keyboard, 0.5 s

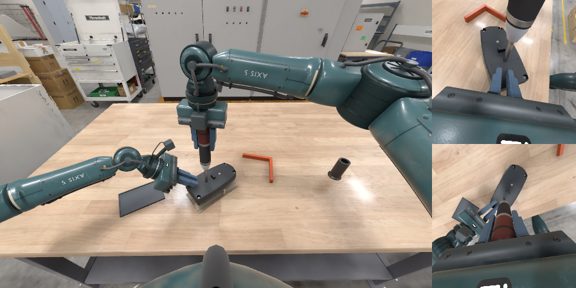R -32 275 339, 0 100 1, 99 1 -17, 34. L -75 422 330, 77 63 13, 17 1 -99, 12. Base. Head 0 39. Camera 1273, 0 63 78, 100 0 0

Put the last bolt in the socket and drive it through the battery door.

R> f1 x34
